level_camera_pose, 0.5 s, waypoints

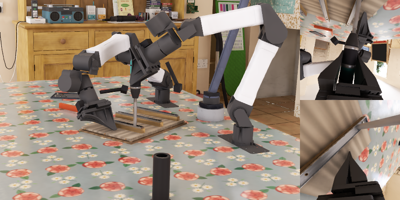R -108 446 1548, 42 79 -46, 41 -61 -67, 0. L -39 294 1552, -73 56 39, -48 -2 -88, 34. Camera 473, 0 22 98, 100 -2 0
R473612637542579454541439433000 L490573638427556539452498412034

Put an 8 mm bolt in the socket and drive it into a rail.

R473612637542578454541439433000 L491573639426556537453496412024
